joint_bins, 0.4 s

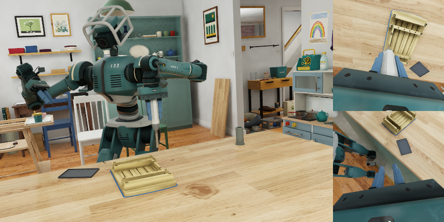R joints 46 52 -21 120 106 -96 135, 375 -173 303, 0 64 -77, 97 17 15, 24. L joints 79 75 -69 99 89 -101 -113, 427 425 238, 0 1 -100, 69 -72 0, 30. Torso joints 386. Base. Camera 1465 946 447, -90 -41 -16, -40 91 -8

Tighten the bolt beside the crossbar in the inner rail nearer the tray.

128 128 128 128 128 128 128 55 110 146 124 181 129 150 123 0 128 128 128 128
